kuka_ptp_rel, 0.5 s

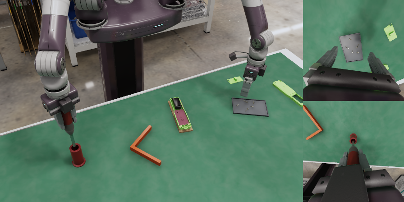R joints 29 34 28 65 0 53 -44, 487 -419 985, 0 1 -100, 25 -97 -1, 32. L joints 16 51 16 80 0 33 21, 504 311 870, 0 0 -100, -60 80 0, 94. Torso joints 747. Base. Camera 1166 -463 1682, -64 32 -69, 44 90 1

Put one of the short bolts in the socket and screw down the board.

R: GRIP(22.3)
L: PTP_REL {A1 -0.04, A2 0.33, A3 0.32, A4 -0.10, A5 0.33, A6 -0.72, A7 8.36}
L: GRIP(60.3)
